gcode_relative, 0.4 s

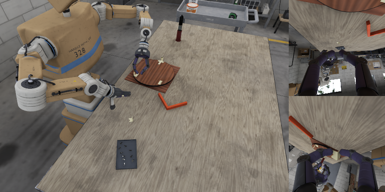R 389 -127 85, 15 64 -76, -92 -18 -34, 15, tips 0 -18 130, 0 14 130. L 414 52 132, 14 -78 -61, 99 16 3, 10, tips 0 14 146, 0 -13 147. Base. Camera 758 -761 824, -25 65 -71, 93 37 1

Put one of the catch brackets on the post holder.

T1 G91 G1 X11.4 Y66.0 Z15.8 A4.6 B-19.5 C17.0 S0.5
T2 G91 G1 X-10.2 Y0.2 Z10.6 A9.0 B-30.5 C-25.4 S10.4
